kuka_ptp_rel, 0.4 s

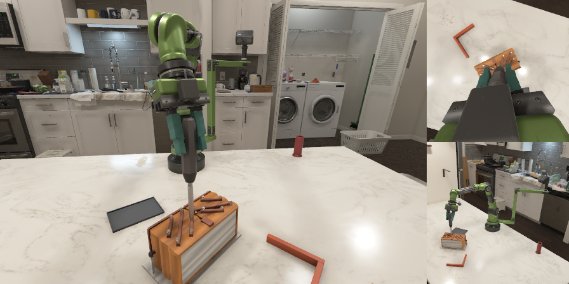R joints 24 20 -30 81 1 77 -61, 371 -339 282, 34 -12 -93, -31 -95 1, 33. Camera 634 -599 417, -59 74 -33, 78 62 0

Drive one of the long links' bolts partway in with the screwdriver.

PTP_REL {A1 0.00, A2 1.05, A3 -0.08, A4 -2.02, A5 -1.11, A6 2.02, A7 0.04}
GRIP(23.0)
